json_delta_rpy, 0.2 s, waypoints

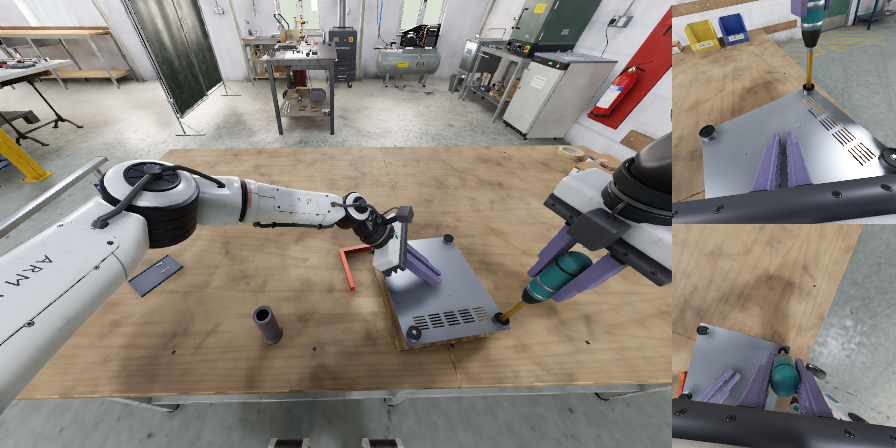R 334 -336 239, 4 -14 -99, -97 -26 -1, 33. L 432 -226 97, -20 -77 -61, -97 25 0, 9. Base. Head 0 45. Camera 150 1 550, 71 0 -71, 0 -100 0

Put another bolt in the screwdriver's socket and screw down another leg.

{"right": {"position": {"x": 1.1, "y": -0.1, "z": -4.0}, "rotation": {"roll": 0.3, "pitch": 0.4, "yaw": 0.0}, "grip": 0.00}, "left": {"position": {"x": -0.6, "y": 0.6, "z": -4.9}, "rotation": {"roll": 0.6, "pitch": 0.0, "yaw": -0.1}}, "base": {"forward": -0.2, "left": 0.0, "turn_left": 0.0}}
